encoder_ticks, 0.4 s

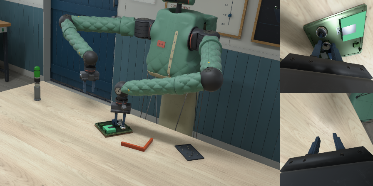R joints 88 66 -106 131 77 -77 7, 561 -292 132, 1 0 -100, -87 50 -1, 43. L joints 83 30 -109 112 75 -72 -60, 633 17 36, 0 0 -100, 56 -83 0, 32. Torso joints 697. Base. Camera 2083 1066 898, -79 -51 -35, -57 82 9
3045,2794,843,3534,2920,1172,2124,43,2988,2394,812,3325,2896,1227,1361,32,697,0,0,2048

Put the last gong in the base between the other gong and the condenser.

3045,2793,843,3534,2921,1172,2124,43,2987,2396,811,3323,2896,1229,1358,28,696,0,0,2048
